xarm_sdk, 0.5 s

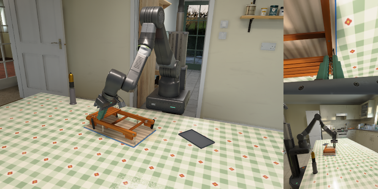R 587 -220 84, -7 -41 -91, 98 -22 2, 7. Base. Camera 1383 274 504, -90 -32 -31, -34 94 3
arm.set_servo_cartesian([587.2, -219.9, 83.6, 178.6, 24.4, 76.9])
arm.set_gripper_position(57)
base.move(0.0, 0.0, 0.0)

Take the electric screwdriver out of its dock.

arm.set_servo_cartesian([588.0, -215.8, 92.8, 178.6, 24.4, 76.9])
arm.set_gripper_position(101)
base.move(0.0, -0.1, 0.0)
